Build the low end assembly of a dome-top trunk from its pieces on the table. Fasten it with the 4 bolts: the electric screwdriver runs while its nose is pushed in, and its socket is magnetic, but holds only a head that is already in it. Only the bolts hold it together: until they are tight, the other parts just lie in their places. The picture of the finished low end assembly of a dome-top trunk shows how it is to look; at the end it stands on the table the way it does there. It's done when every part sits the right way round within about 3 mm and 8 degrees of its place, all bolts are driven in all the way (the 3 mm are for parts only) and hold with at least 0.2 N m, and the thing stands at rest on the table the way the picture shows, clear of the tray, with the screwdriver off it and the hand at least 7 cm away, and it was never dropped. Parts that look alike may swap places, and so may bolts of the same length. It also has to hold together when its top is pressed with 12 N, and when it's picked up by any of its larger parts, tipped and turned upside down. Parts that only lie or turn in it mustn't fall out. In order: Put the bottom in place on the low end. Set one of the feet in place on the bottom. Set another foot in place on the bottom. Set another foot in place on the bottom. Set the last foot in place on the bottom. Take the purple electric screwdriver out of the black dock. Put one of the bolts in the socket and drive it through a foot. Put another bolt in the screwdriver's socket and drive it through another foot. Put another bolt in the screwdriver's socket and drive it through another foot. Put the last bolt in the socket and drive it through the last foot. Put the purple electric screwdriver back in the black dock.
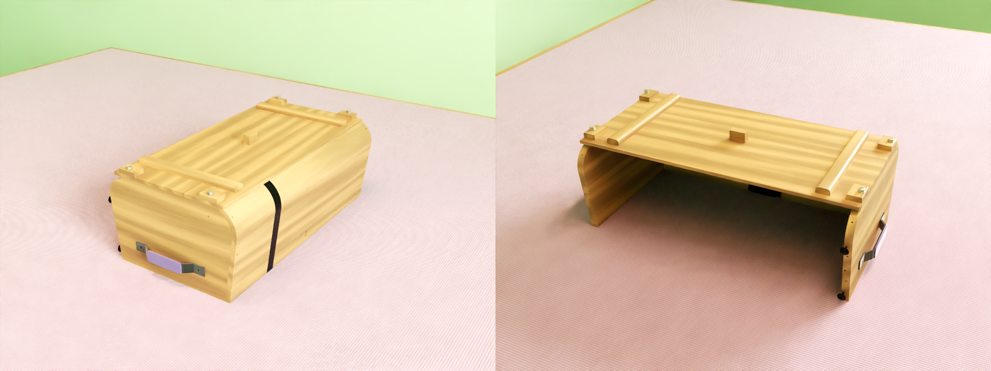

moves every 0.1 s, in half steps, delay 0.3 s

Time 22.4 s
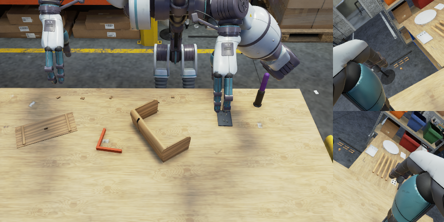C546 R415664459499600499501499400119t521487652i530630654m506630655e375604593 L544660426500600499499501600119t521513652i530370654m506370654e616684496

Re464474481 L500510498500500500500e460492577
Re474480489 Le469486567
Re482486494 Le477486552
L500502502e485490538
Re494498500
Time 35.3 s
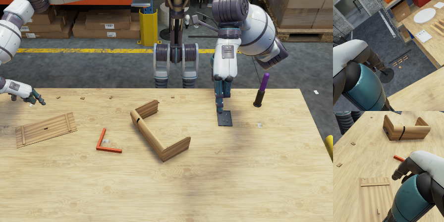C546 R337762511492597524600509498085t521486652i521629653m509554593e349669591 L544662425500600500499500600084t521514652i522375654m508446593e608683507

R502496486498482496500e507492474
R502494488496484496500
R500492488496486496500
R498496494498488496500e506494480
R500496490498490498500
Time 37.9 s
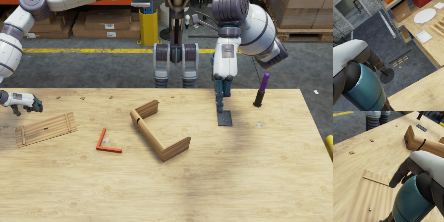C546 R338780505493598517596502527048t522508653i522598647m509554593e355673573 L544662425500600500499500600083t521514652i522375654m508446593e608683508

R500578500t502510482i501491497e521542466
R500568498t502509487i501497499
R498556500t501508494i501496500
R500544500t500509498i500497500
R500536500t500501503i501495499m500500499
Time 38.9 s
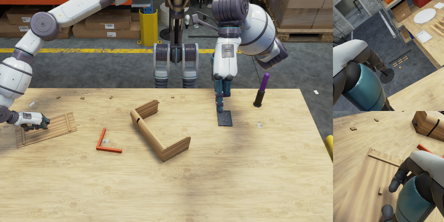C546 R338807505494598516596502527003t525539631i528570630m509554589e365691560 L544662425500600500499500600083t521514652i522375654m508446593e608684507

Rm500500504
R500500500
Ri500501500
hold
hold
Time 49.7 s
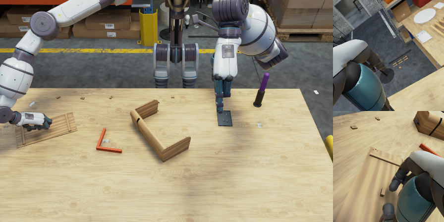C546 R341810509493598516596502527015t524533633i526583635m509554593e363690563 L544662425500600500499500600083t521514652i522375654m508446593e608684507

R504518504
R502518502
R502510500
R500504500
hold
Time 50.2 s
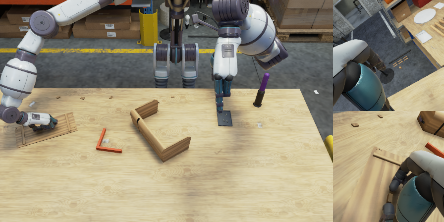C546 R343815511493598516596502527015t524533633i526583635m509554593e362692565 L544662425500600500499500600083t521514652i522375654m508446593e608684507

hold
Ri500501501
Rt500502500i500499501
Rt500505500i500496500
hold
Ri500495500
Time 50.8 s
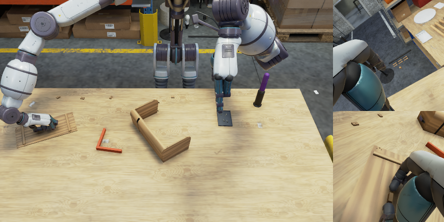C546 R344816511493598516596502527015t524533633i526583635m509554593e362692565 L544662425500600500499500600083t521514652i522375654m508446593e608684507

Ri500496501
R500500500t500501500i500496501
Rt500502500i501496500
Rt500498500i501495500
Ri501495500
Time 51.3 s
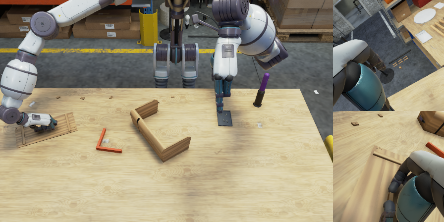C546 R344816511493598516596502527007t524538633i526577635m509554593e362692565 L544662425500600500499500600083t521514652i522375654m508446593e608684507

Rt500502499i500499499
Rt501507498i501496497m500500497
Rt501511497i501493496m500499496
Rm500500496
Ri501492497m500500496
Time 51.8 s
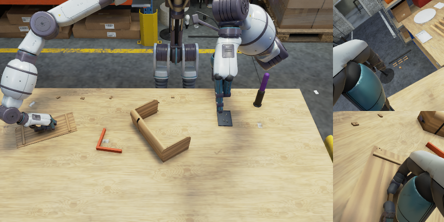C546 R344816512493598516596502527003t524540632i527573634m509554591e362692565 L544662425500600500499500600083t521514652i522375654m508446593e608684507

Rm500500496
Rm500500496
Rm500500496
Rm500500496
Rm500500496
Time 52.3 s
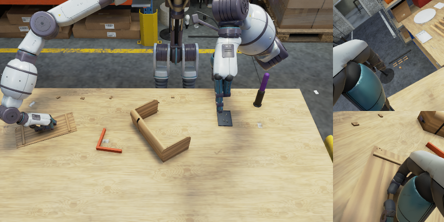C546 R344816512493598516596502527003t524540633i527573635m509554585e362692565 L544662425500600500499500600083t521514652i522375654m508446593e608683507

Rm500501497
Rm500501498
hold
Rm500501499
hold
hold
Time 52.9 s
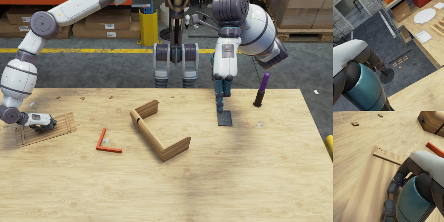C546 R344816512493598516596502527004t524540633i527573635m509556579e362692565 L544662425500600500499500600083t521514652i522375654m508446593e608684507

hold
hold
hold
hold
hold
hold
hold
hold
hold
hold
hold
hold
hold
hold
hold
hold
hold
hold
hold
Rt501508496
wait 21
L500502500500502500500t500498501i500502501
R500492498 L500506500502506500500t500495501i500506500e510500502
R500482500 L500514502502510502500t500492501i500509500e520500506
R502474500 L500524506504518504500t500490501i500509500e532504513
R506472498 L502532510504526506500t500489501i500509500
R516472494 L504538512506532508500i500510500
R530472487 L504546512506534510500t500495499i500510497
R548470479e490470504 L502548510506536510500t500493499i500510491
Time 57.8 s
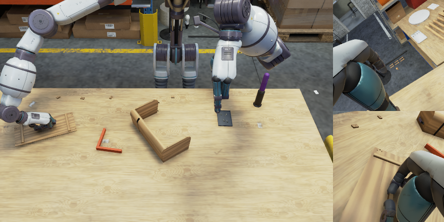C546 R344811511493598516596502527003t524540633i527573636m509556579e360688567 L544666426499600502511498599064t522501655i522387655m508446593e614685509

R560468477 L500550510506536510500t499491499i501510486
R564464477 L502552512504536510500t500491497i502509484
R564462477500500498500 L502550512502536512500t501491492i503509490
R562462479 L502550514502534514500t503489484i502509495
R562464479e498480500 L500552514502534516500t502490483i501509499e515544526
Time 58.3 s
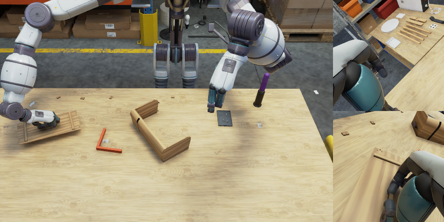C546 R355804507493598516596503527003t524540633i527573636m509556579e358681569 L544678429493599508539495592045t521491653i523404642m508446593e618696514

R564464477 L498554514498534518500t501491488i500505500
R568466475 L498556512496532518500t500491495i500504500
R568470479 L500562514496532520500t500491499
R566468477e502486490 L500560516494530522500t500493500
R566464477 L502558516492528522500t500497500i500501500
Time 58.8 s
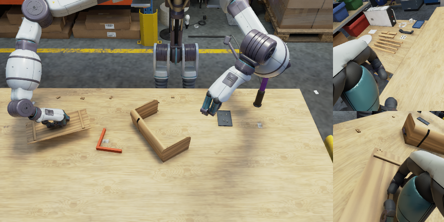C546 R373794500493598516596502527003t524540633i527573636m509556579e357677569 L544692433483598511568504573021t524473633i526417635m508446593e621708520

R568462477 L502562516490526524500t500498500
R568464477 L502564518489524526500t500503500
R568466475e508488482 L502566520489522526500t500499499i500504499m500500499
R568468477 L502568520487520528500t501496498i501506498m500501496
R566466477 L502570520485518530500t501493497i501507497
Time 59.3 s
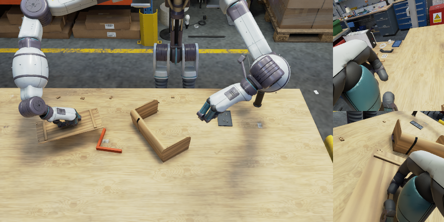C546 R390785494493598516596502527003t524540633i527573636m509556579e358674567 L543708437465593510581525553014t524466633i526419635m508446593e622724530

R566466477 L504574522483512530500t500500501i499497501m500500502
R564464477e512486476 L504574524481508530500m500500503
R564464477 L502576524481504530500i499495502
R564464475 L502578524481500530500m500499501
R566466475 L502580524481496530500
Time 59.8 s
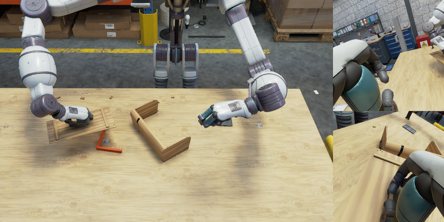C546 R407777488493598516596502527003t524540633i527573636m509556579e360671561 L543725442443582502577552536010t524464633i526420635m508446592e619743545

R566466477 L502580524479494528500
R566464479e517486470 L502580524479490528500
R564464477 L502580524479486526500
R566466475 L499582526480482524500
R566468477 L496582524480478522500
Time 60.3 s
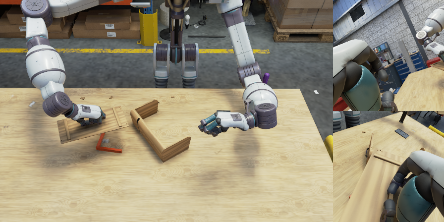C546 R422769483493598516596502527003t524540633i527573636m509556579e364668554 L543742447426566487561575526013t524465633i526419635m508446593e610762565

R568466475e525486465 L496580524482476520500e456542587
R566466475 L496574524484472516500e480532584
R566464477 L496566524486474514500e486524578
R568468479i501492495 L494562522488476512500e477522566
R564464479 L496542514490482510500e481514546
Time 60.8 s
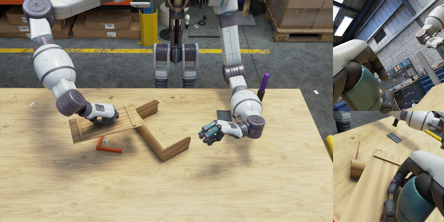C546 R439760476493598516596502527003t524540633i527573636m509556579e370665545 L543762452419545463540589521013t524465633i526419635m508445593e598774587

R560468479 L498528510494488506500
R546474483t500508497 L500514504498494502500e494504516
R534482487
R518490494 L500500500
L498500500500500500500
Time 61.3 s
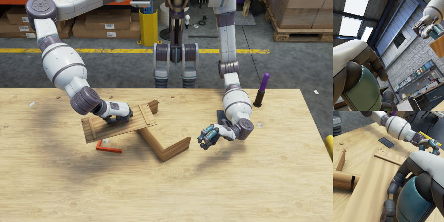C546 R457750470493598516596502527004t524540633i527573635m509556579e377663537 L542774456423534446528594519013t524465633i526419635m508445593e593778598

hold
hold
hold
hold
L502500500
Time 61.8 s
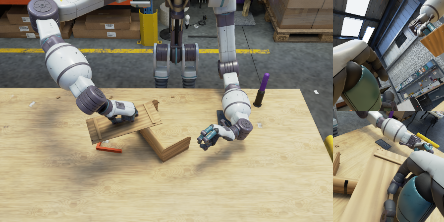C546 R459749469494598516596502527004t524540633i527573635m509556579e378662536 L542774456423534446528594520013t524465633i526419635m508445593e593778598

hold
hold
hold
hold
hold
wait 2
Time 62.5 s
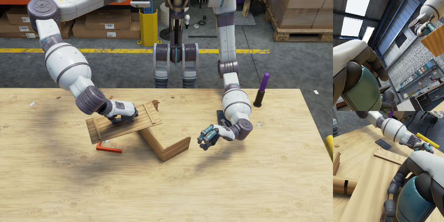C546 R459749469494598516596502527004t524540633i527573635m509556579e378662536 L542774456423534446528594520013t524465633i526419635m508445593e594778598

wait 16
Ri502492496
hold
hold
Ri501492496
Rt501509496i501491496
hold
hold
hold
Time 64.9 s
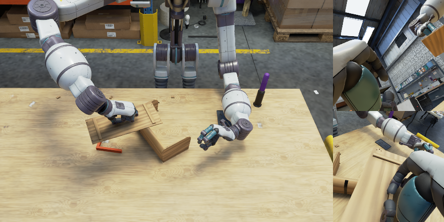C546 R459749469494598516596502527003t524540633i527573636m509556579e378662536 L542774456423534446528594520013t524465633i526419635m508445593e594778598

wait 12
Ri502490495
hold
hold
hold
Ri501491495
hold
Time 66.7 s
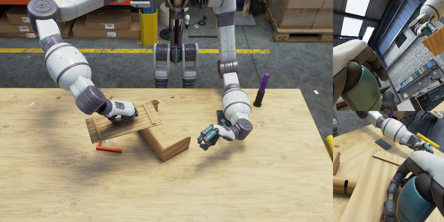C546 R459749469494598516596502527003t524540633i528572636m509556579e378662536 L542774456423534446528594520013t524465633i526419635m508445593e594778598

hold
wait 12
R504502502500504500500
R510504508500510500500
R516508514500516500500
R522510522500522500500e486496516
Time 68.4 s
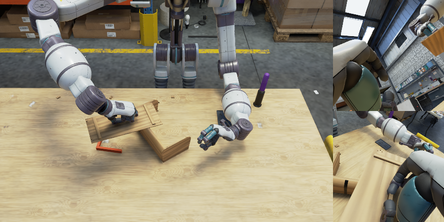C546 R459749469494598516596502527003t524540633i527572636m509556579e378662536 L542774456423534446528594520013t524465633i526419635m508445593e594778598

R526512523502526500500
R529512525500526498500
R529516525500526498500
R527516525500528500500
R526514523500528500500e484494518 L500498500
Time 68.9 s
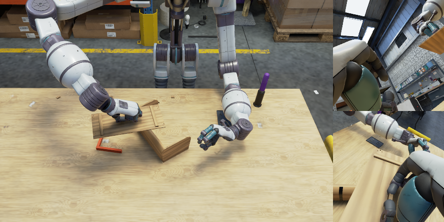C546 R465752474497598518600502507003t524540633i527572636m509556579e375662540 L542774456423534446528594519013t524465633i526419635m508445593e593778598

R525516526502528498500
R525518526502528498500
R525516526500528498500
R525516526500526500500e490488512
R523518526500526500500
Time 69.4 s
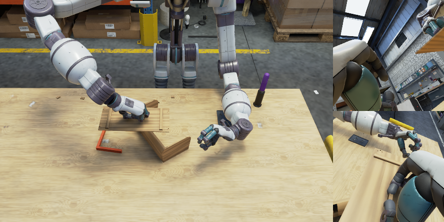C546 R472757481501598520598502482003t524540633i527572636m509556579e371662544 L542774456423534446528594520013t524465633i526419635m508445593e594778598

R524518524500528500500
R524518524500528498500
R526518523500528498500
R524520524500526500500e500496500
R526518523500526500500e498508502
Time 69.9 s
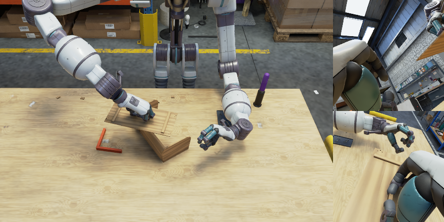C546 R479762487506598519591502458003t524540633i527572636m509556579e369659546 L542774456423534446528594519013t524465633i526419635m508445593e594778598

R526520523500528500500e496522506
R524518524500528500500
R524518524500528500500
R524522524500528500500
R522524524500528500500
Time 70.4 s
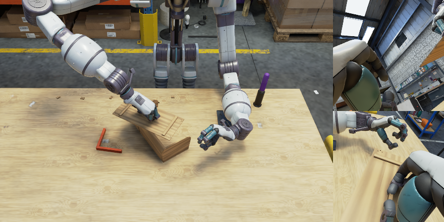C546 R486767493510598518578503437003t524540633i527572636m509556579e369661546 L542773456423534446528594519013t524465633i526419635m508445593e594778598

R522520522500528498500
R524520524500528498500
R524522524500526500500
R524524524500526500500
R522530518500522500500
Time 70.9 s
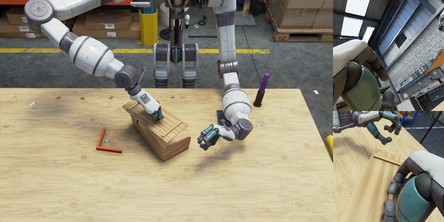C546 R492772498515598516562503422003t524540633i527572636m509556579e369674548 L542774456423534446528594520013t524465633i526419635m508445593e594778598

R516542512500516500500
R508544504
R502540500e508522496
R498524498
R498512500
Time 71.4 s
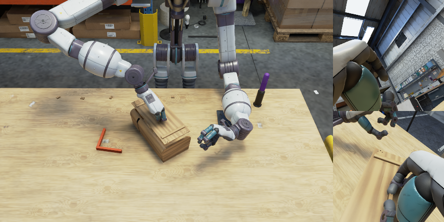C546 R497781503517598514546504412003t524540633i527572636m509556579e371686548 L542774456423534446528594520013t524465633i526419635m508445593e594778598

hold
hold
hold
hold
hold
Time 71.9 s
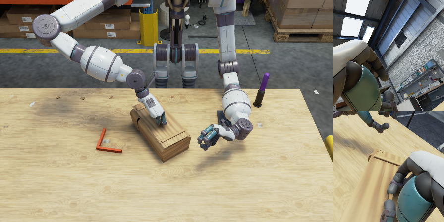C546 R497785502517598513547504412003t524540633i527572636m509556579e372687548 L542774456423534446528594519013t524465633i526419635m508445593e594778598

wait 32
R500502502500500498500
R500506504498500498500
R498508504498500498500
R498506504498500498500
R498506502498500496500
R498506502
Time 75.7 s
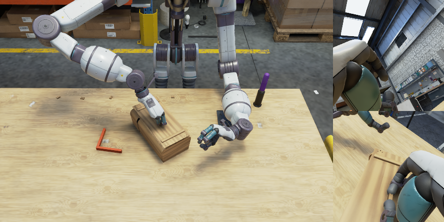C546 R497786503518598512547502412003t524540633i527572636m509556579e371689549 L542774456423534446528594520013t524465633i526419635m508445593e594778598

R498504502498500498500
hold
hold
hold
hold
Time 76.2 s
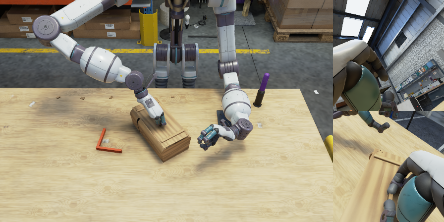C546 R497787503520597511547500412003t524540633i527572636m509556579e370690551 L542774456423534446528594520013t524465633i526419635m508445593e594778598

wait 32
R500500498
R502502498
R502504498
R500506500
hold
hold
R500500500
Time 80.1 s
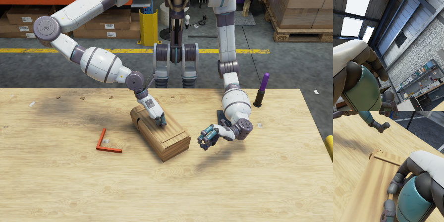C546 R497788503520597511547500412003t524540633i527572636m509556579e371691550 L542774456423534446528594520013t524465633i526419635m508445593e594778598

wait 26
Ri502490494
hold
hold
hold
hold
hold
hold
hold
hold
R500502500
Rt501506498i501494497
Rt500501500i500499500
Rt500499500i500501501
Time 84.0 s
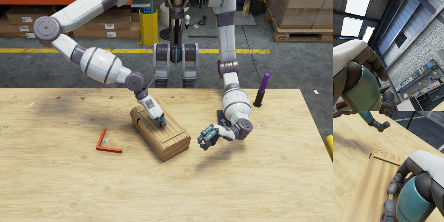C546 R497788503520597511547500412003t524540633i527572636m509556579e371691550 L542774456423534446528594520013t524465633i526419635m508445593e594778598

R500500500i500502501
Rt500498500i500502500
Rt500498500i499504500m500499502
Rt500495500i499507499m500499507
Rt500492501i498509499m500500507
Rt500494500i499508500m500500507
Rt500498500m500500507
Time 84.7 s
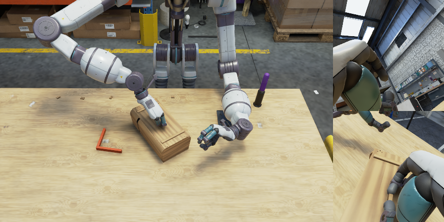C546 R497788503520597511547500412007t524538633i527575636m509555580e371691550 L542774456423534446528594520013t524465633i526419635m508445593e594778598

Rm500499506
hold
Rm500500502
hold
hold
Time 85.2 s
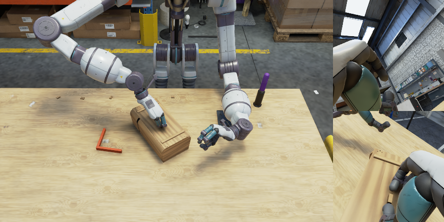C546 R497788503520597511547500412016t524532634i525584636m509554592e371691551 L542774456423534446528594520013t524465633i526419635m508445593e594778598

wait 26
R500492500
R500480500
R498470500
R496466498e494474498
R488460498
R476454500
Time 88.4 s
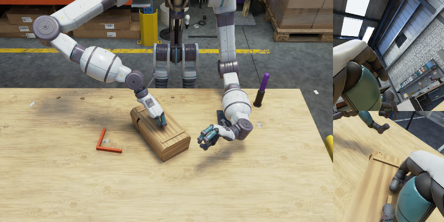C546 R496784503520597511547500411017t524532634i525584636m509555593e370689551 L542774456423534446528594519013t524465633i526419635m508445593e594778598

R464448501
R458442501
R460450501
R470462501
R482478498
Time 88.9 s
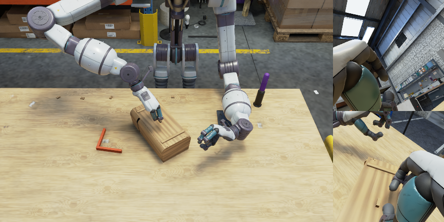C546 R489771503520597510547500411017t524532634i525584636m509555593e364680557 L542774456423534446528594519013t524465633i526419635m508445593e594778598

R494490498
hold
hold
hold
hold
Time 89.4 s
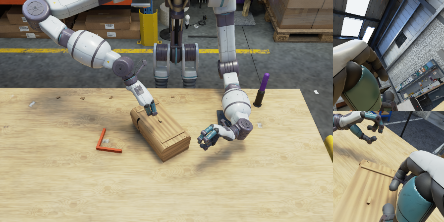C546 R486767503520597511547500412017t524532634i525584636m509555593e361676561 L542774456423534446528594520013t524465633i526419635m508445593e594778598

B495500500
B484500500
B470500500
B456501500
B445501500
B438501501
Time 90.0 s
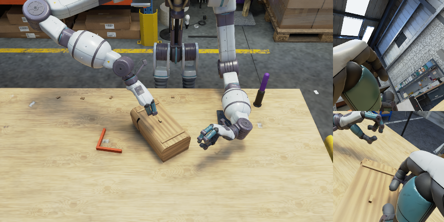C546 R486768507520597512547501412017t524532634i525584636m509555593e361676567 L542775460423535446528594520013t524465633i526419635m508445593e594778604

B435500501
B437500500
B443501500
B452501500
B464500500
